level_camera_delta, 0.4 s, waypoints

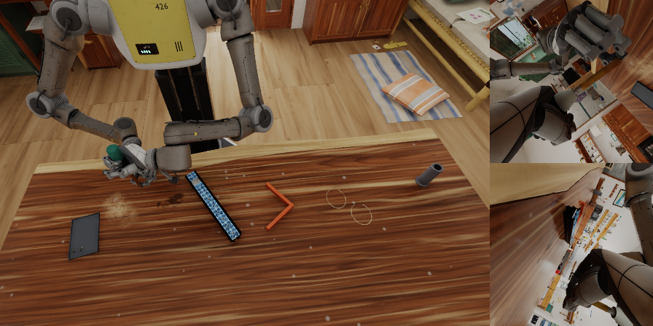R -384 770 432, -13 23 -97, 99 -2 -14, 0, tips 19 45 122, 20 56 123, 7 48 72, -11 45 64. L -436 631 389, -79 5 -61, 60 -6 -80, 0, tips 22 -64 116, 22 -41 73, 6 -40 72, -10 -37 66. Base. Camera 869, -2 83 56, 100 2 0

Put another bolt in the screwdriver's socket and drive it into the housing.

R499498500499500500500t500504498i500497499m500500500r500500500 L500500500500500500500t501493495i501494489m500490492r499492493 B500500500
